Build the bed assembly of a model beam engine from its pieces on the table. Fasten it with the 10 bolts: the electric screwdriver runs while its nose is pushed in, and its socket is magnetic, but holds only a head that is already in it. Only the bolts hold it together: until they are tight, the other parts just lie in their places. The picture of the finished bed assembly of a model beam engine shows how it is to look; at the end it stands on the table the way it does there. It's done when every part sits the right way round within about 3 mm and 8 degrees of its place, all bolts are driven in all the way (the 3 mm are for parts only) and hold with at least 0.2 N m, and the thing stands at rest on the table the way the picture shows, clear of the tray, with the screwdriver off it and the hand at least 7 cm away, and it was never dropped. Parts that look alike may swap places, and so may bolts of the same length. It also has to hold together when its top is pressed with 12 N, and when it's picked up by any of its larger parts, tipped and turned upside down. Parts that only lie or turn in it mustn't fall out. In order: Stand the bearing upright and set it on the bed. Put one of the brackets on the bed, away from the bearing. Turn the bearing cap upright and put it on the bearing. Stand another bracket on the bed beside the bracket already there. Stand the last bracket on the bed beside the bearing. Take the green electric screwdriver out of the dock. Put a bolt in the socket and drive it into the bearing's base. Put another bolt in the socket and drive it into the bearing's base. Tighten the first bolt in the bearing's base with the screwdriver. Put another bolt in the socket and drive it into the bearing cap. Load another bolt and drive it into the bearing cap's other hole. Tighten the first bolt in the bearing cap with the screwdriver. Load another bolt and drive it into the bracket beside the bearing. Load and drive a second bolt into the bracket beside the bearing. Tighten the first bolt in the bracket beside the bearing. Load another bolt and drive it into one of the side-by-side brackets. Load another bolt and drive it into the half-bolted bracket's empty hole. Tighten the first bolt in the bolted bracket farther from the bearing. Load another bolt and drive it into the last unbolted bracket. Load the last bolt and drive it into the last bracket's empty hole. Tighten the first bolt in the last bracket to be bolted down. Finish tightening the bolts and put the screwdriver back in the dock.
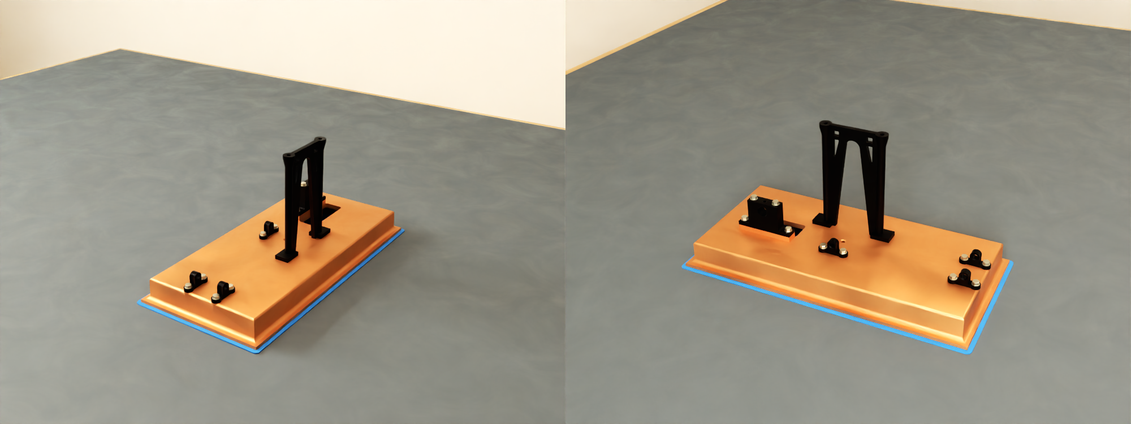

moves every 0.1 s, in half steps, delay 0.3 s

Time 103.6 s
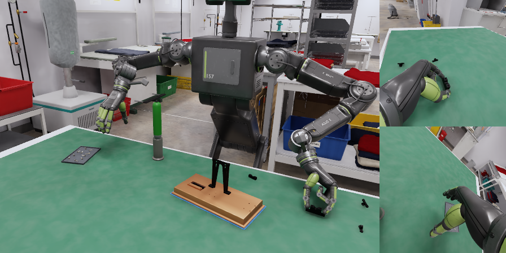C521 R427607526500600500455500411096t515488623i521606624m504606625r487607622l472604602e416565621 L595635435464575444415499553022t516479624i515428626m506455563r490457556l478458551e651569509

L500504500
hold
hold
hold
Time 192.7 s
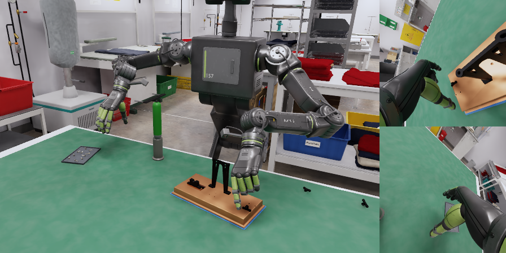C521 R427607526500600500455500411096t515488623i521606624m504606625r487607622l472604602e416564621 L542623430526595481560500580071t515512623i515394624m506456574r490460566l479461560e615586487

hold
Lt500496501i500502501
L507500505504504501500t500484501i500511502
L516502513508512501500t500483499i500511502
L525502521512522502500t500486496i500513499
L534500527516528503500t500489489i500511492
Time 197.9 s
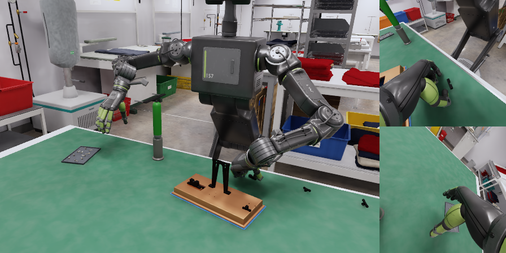C521 R427607525500600500455500411096t515488623i521606624m504606625r487607622l472604602e416564621 L554637484533589531569500428024t516480607i517426608m506456574r490460566l479461560e615587487

L509504506
L509504506
L509504508
L509506508
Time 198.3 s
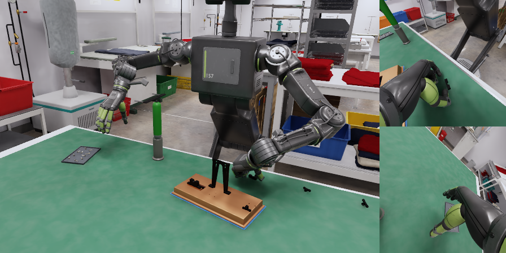C521 R427607526500600500455500411096t515488623i521606624m504606625r487607622l472604602e416564621 L556638485532589532570500428024t516480607i517426608m506456574r490460566l479461560e617587488

L509506506
L507504505
L504506503500498500500
L502510502
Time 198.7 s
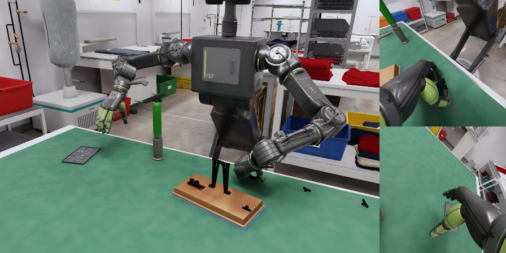C521 R427607526500600500455500411096t515488623i521606624m504606625r487607622l472604602e416564621 L557640486532589532570500428024t516480607i517426608m506456574r490460566l479461560e618587489

L502510500
L502510500
L500508500
L502498502
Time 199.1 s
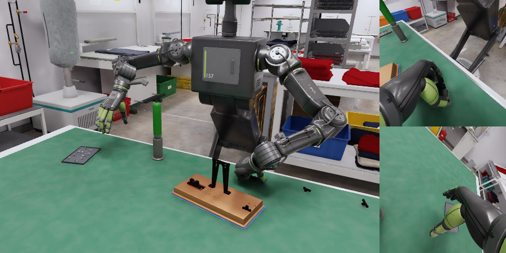C521 R427607526500600500455500411096t515488623i521606624m504606625r487607622l472604602e416564621 L558642486532589532570500429024t516480607i517426608m506456574r490460566l479461560e619587490

Lt499500500
hold
hold
hold
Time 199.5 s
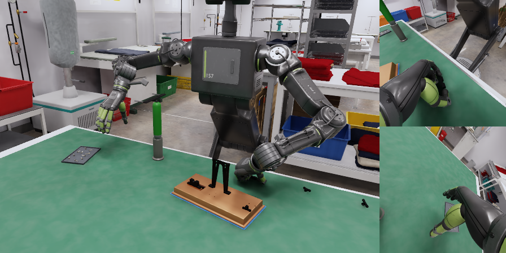C521 R427607526500600500455500411096t515488623i521606624m504606625r487607622l472604602e416564621 L558642486532589532570500429024t517481607i517426608m506456574r490460566l479461560e619588490

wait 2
Li499499500
Lt500497500i500503500
Lt500496500i500505500
hold
Li501505500
Lt501497500i501505500
Li501505500
Lt500501500i500501500
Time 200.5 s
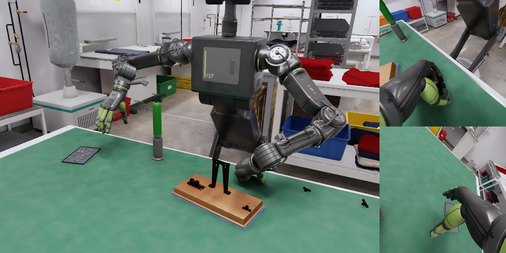C521 R427607526500600500455500411096t515488623i521606624m504606625r487607622l472604602e416564621 L558642486532589532571500429019t517477606i517431608m506456574r490460566l479461560e619588490

Lt499499499i500502498m500500499r500500499l500500499
Lm500500497r500500497l500500497
Lt500496499i500504499
Lm500500497r500500497
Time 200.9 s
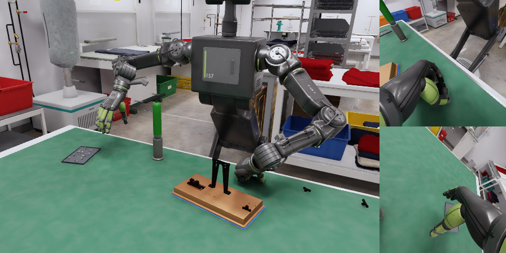C521 R427607526500600500455500411096t515488623i521606624m504606625r487607622l472604602e416564621 L558642486532589532570500429017t517477607i518433608m506456574r490460566l479461560e619588490

Lm500500497r500500497l500500498
Lm500500497l500500498
Lm500500497r500499498l500499498
L500494500500500502500i501504498m500500497r500499498l500499498
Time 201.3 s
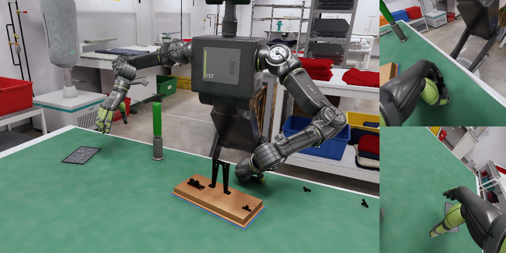C521 R427607526500600500455500411096t515488623i521606624m504606625r487607622l472604602e416564621 L558642486532589532570500429016t517475606i517433608m506456571r490460563l479461557e619588490

L500484502497498504500
L502476502491496504500r500499499
L504480503482490507500
L504486501476484510500
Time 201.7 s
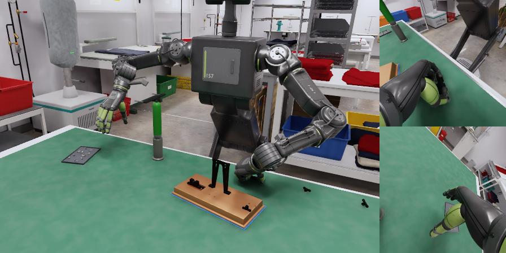C521 R427607526500600500455500411096t515488623i521606624m504606625r487607622l472604602e416564621 L558642486532589532570501429015t517475607i517433608m506456567r490459560l479460554e619588490

L504490501474482511500
L502490500472484511500
L502492502472484511500
L504494503471482513500
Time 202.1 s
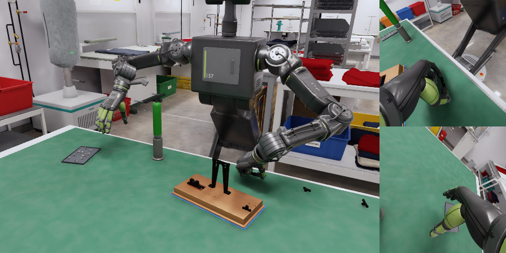C521 R427607526500600500455500411096t515488623i521606624m504606625r487607622l472604602e416564621 L558638486523595521577495436015t517475607i518433608m506456566r490458559l479460554e629583493

L504496503471482513500
L502496502471484513500
L502496502473484513500
L504498503473482513500
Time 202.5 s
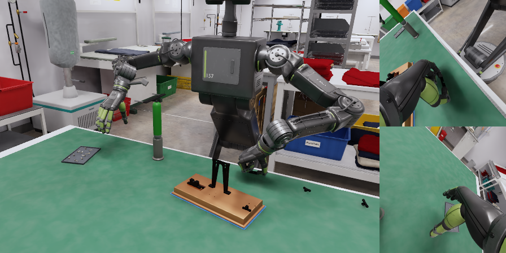C521 R427607526500600500455500411096t515488623i521606624m504606625r487607622l472604602e416564621 L558637485513599502585490449015t517475607i518433608m506456566r490458559l479460554e639577499

L504498503472482511500
L502498502472484511500
L502498502471484513500
L501500504471484513500
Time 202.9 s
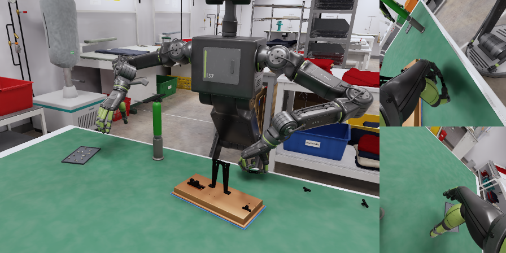C521 R427607526500600500455500411096t515488623i521606624m504606625r487607622l472604602e416564621 L558637485505599485591489461015t517475607i518433608m506456566r490458559l479460554e646572503

L499500504472484511500
L500500502472484511500
L500500502471484513500t499499499
L500502502471484513500
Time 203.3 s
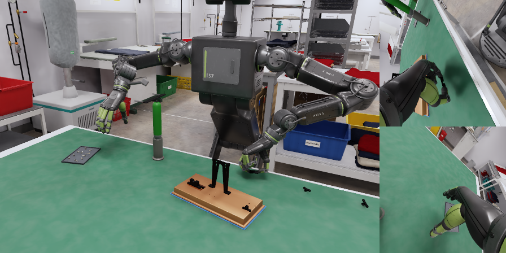C521 R427607526500600499455500411096t515488623i521606624m504606625r487607622l472604602e416564621 L558636485499592462597491477015t517475607i518433608m506456566r490458559l479460554e652567509

L500504502472484511500
L498506500476486508500
L500512498485490505500t500499499
L500518498491494502500
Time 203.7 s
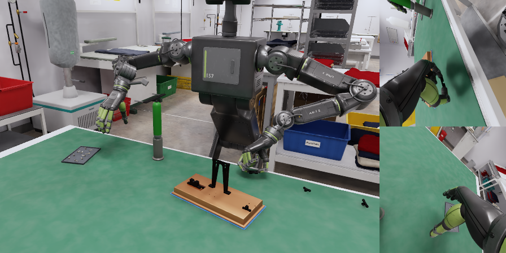C521 R427607526500600499455500411096t515488623i521606624m504606625r487607622l472604602e416564621 L558637485497584446599496489015t517475606i518433608m506456566r490458559l479460554e654570514

hold
hold
hold
hold
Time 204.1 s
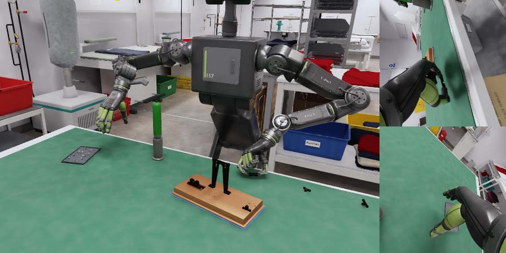C521 R427607526500600499455500411096t515488623i521606624m504606625r487607622l472604602e416564621 L557639484498576435600501498015t517475606i518433608m506456566r490458559l479460554e654579523

L500500500
L500504500
L500508500
L500510500
L500508500
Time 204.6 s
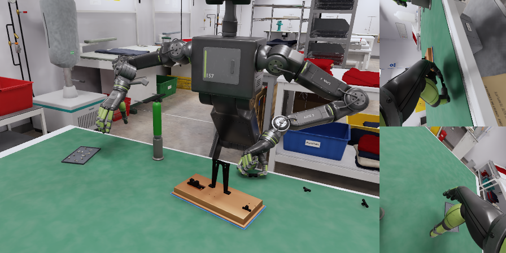C521 R427607526500600499455500411096t515488623i521606624m504606625r487607622l472604602e416564621 L558640484498576435600500497015t517475606i518433608m506456566r490458559l479460554e654579523

L500504500
L500498500
hold
hold
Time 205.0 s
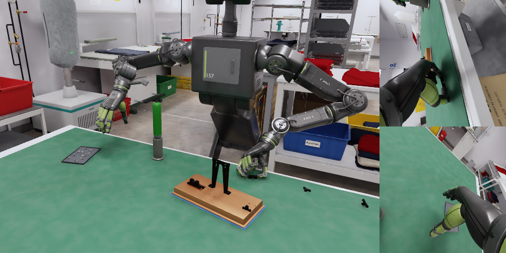C521 R427607526500600499455500411096t515488623i521606624m504606625r487607622l472604602e416564621 L557641484498576435600500497015t517475606i518434607m506456566r490458559l479460554e653580524

hold
hold
hold
L502500500i500503499
